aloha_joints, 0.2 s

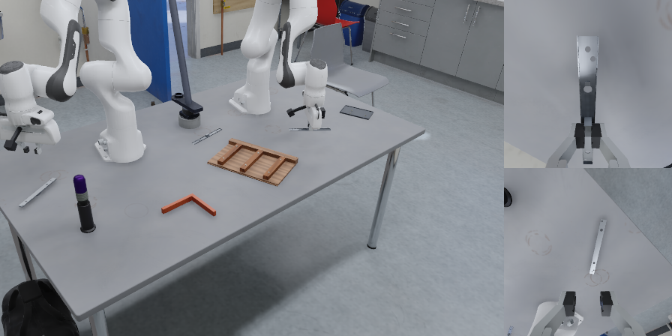R joints -41 -19 -38 158 -18 39 -13, 152 -728 195, 1 0 -100, -76 -65 -1, 28. L joints -23 10 27 156 -17 16 -106, 454 312 79, 0 1 -100, -81 59 0, 7. Camera 1582 -1088 986, -61 58 -54, 67 74 4
[-0.409, 0.170, 0.469, 2.719, -0.298, 0.285, -1.856, 0.09, -0.710, -0.332, -0.661, 2.759, -0.318, 0.674, -0.229, 0.35]

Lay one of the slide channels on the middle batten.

[-0.397, 0.174, 0.583, 2.710, -0.320, 0.300, -2.087, 0.00, -0.729, -0.238, -0.719, 2.834, -0.313, 0.510, -0.226, 0.35]
